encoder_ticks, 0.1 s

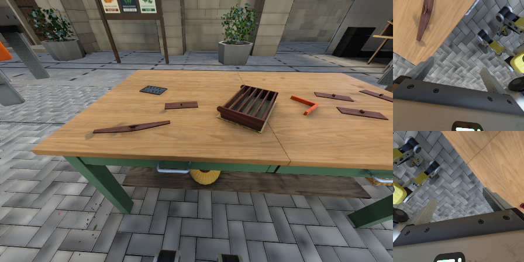R joints 153 61 -115 105 -54 112 -16, 330 -300 1032, 0 0 -100, 87 -50 0, 110. L joints 153 61 -115 105 -54 112 -15, 330 301 1032, 0 1 -100, -87 -50 0, 110. Torso joints 230. Base. Head 3 40. Camera 125 4 1112, 76 4 -65, 5 -100 0
3784,2740,736,3243,1436,3321,1871,110,3784,2739,735,3241,1435,3322,1873,110,230,0,0,2048,2082,2508

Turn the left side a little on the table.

3772,2732,738,3237,1431,3313,1852,110,3784,2739,735,3241,1434,3322,1873,110,230,0,0,2048,2082,2508
